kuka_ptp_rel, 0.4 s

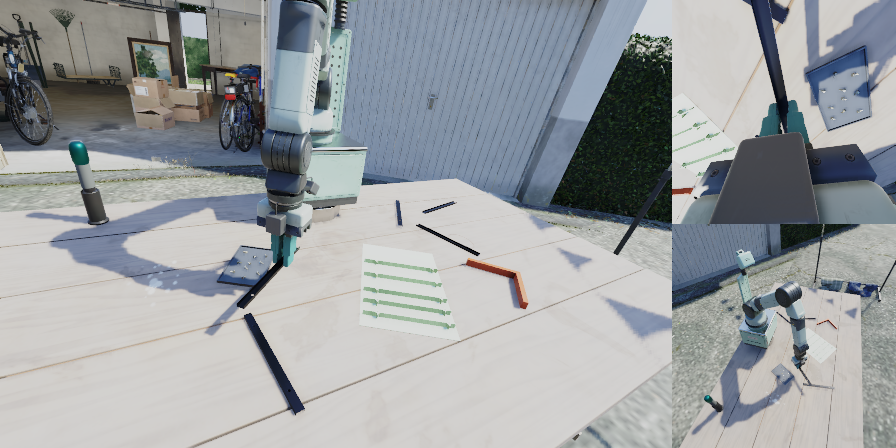R joints 23 45 -5 121 12 14 8, 359 -209 83, 0 0 -100, -71 -70 0, 14. Camera 861 -372 451, -77 43 -47, 43 90 11

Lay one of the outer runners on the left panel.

PTP_REL {A1 -9.56, A2 -0.59, A3 2.26, A4 2.49, A5 -5.35, A6 -1.88, A7 -3.72}
GRIP(10.3)
